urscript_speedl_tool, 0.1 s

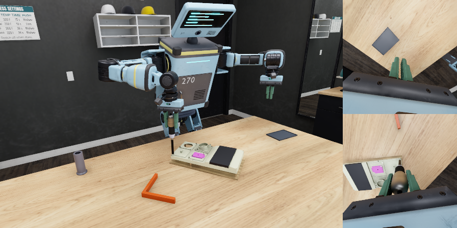R -16 338 870, 0 100 0, -93 0 36, 34. L 559 299 1157, -1 100 -1, -84 0 54, 7. Base. Camera 1294, -2 31 95, 100 5 0

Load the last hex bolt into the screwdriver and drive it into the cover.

speedl(in_tool([0.004, 0.001, 0.003, 0.00, 0.00, 0.00]), a=5) # right
rq_move(255) # right
speedl(in_tool([0.000, 0.000, 0.000, 0.00, 0.00, 0.00]), a=5) # left
rq_move(235) # left
set_base([0.000, 0.000, 0.00])
